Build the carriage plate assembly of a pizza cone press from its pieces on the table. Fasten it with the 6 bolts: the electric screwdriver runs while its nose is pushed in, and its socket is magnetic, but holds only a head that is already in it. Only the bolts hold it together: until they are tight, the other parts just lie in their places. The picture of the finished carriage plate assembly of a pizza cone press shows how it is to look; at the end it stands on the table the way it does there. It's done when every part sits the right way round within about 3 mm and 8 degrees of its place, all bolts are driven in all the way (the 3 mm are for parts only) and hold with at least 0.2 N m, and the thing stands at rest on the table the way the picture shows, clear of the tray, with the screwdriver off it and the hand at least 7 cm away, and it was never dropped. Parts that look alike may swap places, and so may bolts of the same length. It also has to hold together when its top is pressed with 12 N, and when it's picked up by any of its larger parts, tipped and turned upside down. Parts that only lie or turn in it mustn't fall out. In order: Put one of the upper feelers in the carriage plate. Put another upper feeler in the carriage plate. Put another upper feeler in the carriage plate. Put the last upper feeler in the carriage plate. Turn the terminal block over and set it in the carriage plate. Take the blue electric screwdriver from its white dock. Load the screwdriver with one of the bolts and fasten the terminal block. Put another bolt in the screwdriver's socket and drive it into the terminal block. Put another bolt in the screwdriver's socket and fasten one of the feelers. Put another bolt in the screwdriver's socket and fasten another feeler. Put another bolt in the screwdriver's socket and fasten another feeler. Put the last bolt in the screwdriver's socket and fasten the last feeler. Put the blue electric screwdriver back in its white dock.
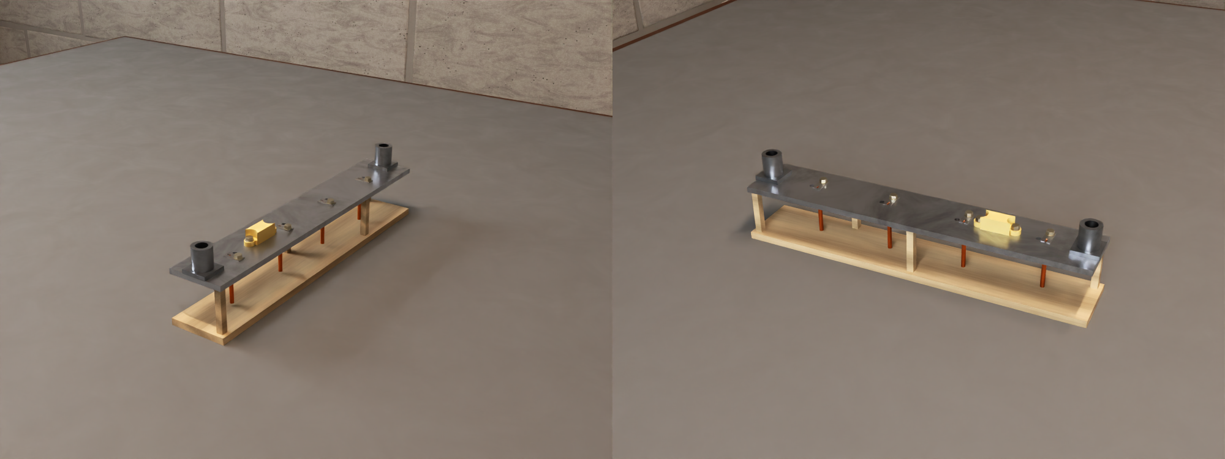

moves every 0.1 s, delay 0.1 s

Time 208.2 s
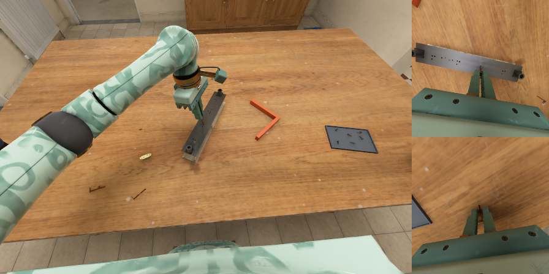C558 R673629310500600501598500479013e635546256 L495608336519598493462501408006e432570294

hold
R500501500 L499500500
L499501500
hold
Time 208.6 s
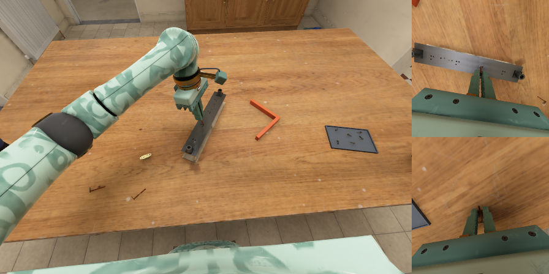C558 R673630310500600501598500479013e635547256 L495608336519598493462501408006e432571294

L500501500
R500500500500500500487
hold
hold
